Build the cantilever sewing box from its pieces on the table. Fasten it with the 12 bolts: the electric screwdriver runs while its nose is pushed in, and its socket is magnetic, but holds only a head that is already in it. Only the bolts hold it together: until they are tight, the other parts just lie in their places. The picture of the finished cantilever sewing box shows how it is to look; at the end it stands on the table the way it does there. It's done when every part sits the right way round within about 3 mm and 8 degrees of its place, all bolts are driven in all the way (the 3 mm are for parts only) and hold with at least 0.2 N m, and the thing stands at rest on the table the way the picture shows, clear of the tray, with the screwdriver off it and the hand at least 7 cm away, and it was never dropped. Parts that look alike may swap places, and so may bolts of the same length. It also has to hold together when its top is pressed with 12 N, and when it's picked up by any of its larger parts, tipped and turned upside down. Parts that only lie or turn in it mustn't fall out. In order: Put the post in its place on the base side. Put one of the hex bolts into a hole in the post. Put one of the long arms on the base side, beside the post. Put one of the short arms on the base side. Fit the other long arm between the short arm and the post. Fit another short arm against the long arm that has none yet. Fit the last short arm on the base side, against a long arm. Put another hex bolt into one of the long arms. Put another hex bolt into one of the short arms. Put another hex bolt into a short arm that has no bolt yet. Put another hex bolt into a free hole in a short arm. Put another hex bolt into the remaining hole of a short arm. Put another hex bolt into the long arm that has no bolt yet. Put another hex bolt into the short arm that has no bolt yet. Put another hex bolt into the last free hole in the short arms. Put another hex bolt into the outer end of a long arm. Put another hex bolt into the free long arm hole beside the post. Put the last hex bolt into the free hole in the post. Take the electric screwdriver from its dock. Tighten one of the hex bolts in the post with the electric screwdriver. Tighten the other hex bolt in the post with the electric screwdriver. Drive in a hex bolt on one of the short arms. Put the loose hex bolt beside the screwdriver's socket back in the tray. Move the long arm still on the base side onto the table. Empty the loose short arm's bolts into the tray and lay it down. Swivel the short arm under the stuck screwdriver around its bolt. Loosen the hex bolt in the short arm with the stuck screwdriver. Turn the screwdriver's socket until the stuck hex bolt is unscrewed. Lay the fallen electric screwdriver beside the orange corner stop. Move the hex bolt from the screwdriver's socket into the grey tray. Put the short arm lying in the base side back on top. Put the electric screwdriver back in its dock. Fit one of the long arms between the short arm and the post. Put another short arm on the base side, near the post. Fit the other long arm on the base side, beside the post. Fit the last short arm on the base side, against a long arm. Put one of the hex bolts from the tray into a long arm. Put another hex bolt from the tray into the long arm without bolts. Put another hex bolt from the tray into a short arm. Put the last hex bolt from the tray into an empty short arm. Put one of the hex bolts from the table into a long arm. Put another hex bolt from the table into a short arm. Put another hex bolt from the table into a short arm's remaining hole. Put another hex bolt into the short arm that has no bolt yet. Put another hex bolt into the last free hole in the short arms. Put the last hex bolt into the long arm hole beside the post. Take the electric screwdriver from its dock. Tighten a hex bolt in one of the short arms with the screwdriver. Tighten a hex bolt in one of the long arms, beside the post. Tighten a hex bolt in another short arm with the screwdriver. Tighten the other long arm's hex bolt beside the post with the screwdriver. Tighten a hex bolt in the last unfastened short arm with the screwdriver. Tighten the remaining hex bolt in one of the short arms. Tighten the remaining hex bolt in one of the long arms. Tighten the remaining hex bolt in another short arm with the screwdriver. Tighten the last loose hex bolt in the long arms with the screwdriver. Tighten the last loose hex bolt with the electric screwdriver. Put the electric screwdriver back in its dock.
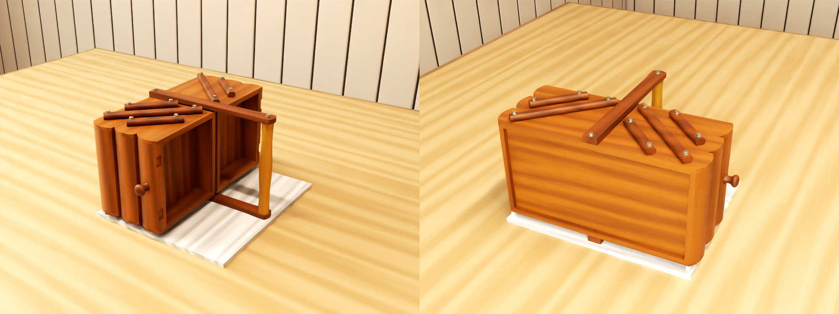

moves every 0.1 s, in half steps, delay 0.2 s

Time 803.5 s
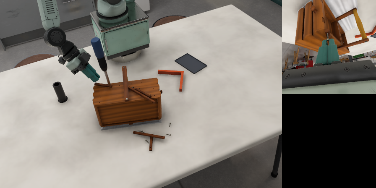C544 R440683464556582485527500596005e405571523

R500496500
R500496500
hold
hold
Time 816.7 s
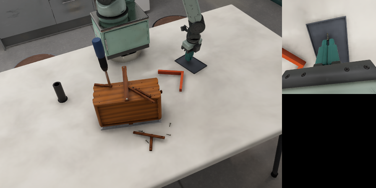C544 R545725542490598514579500561005e520593527

R501506501
R500504500
R500500500
hold
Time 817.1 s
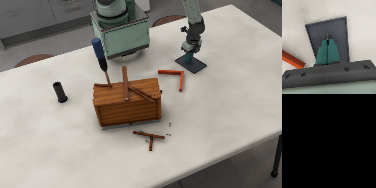C544 R545727542489598514579500561005e520594527

hold
hold
hold
hold
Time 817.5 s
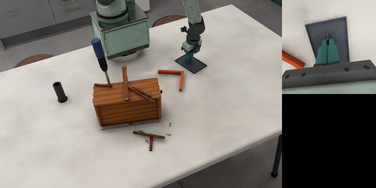C544 R545727542490598514579500561005e520594527

R500500500500500500517
hold
hold
hold
